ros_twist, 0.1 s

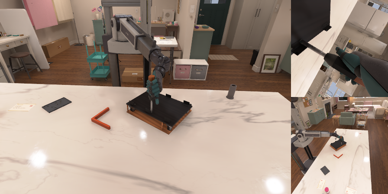R 768 228 200, 53 -80 -28, 82 57 -5, 0, tips 66 95 79, 21 40 86, 5 32 79, -11 31 74, -28 38 72. Base. Camera 1412 296 573, -85 -8 -52, -9 100 -1

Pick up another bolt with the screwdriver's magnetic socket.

twist: {linear: {x: -0.002, y: 0.001, z: 0.043}, angular: {x: 0.00, y: 0.00, z: 0.00}}
gripper: {position: 0.000}
thumb: {thumb_x: 0.000, thumb_y: 0.000, thumb_z: 0.000}
index: {index_x: 0.000, index_y: 0.000, index_z: 0.000}
middle: {middle_x: 0.000, middle_y: 0.000, middle_z: 0.000}
ring: {ring_x: 0.000, ring_y: 0.000, ring_z: 0.000}
little: {little_x: 0.000, little_y: 0.000, little_z: 0.000}
cmd_vel: {linear: {x: 0.000, y: 0.000}, angular: {z: 0.00}}
